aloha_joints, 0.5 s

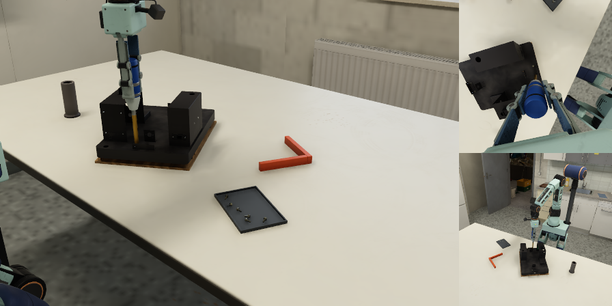R joints -26 12 -40 119 10 52 38, 412 -71 191, 0 0 -100, -84 -54 0, 36. Torso joints 297. Base. Camera -203 -953 514, 66 62 -42, 69 -73 0
[-0.448, 0.208, -0.698, 2.079, 0.170, 0.908, 0.655, 0.26, 0.297, 0.000, 0.000, 0.000]

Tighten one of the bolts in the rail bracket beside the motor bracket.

[-0.487, 0.209, -0.741, 2.079, 0.179, 0.914, 0.646, 0.00, 0.292, 0.000, 0.000, 0.000]
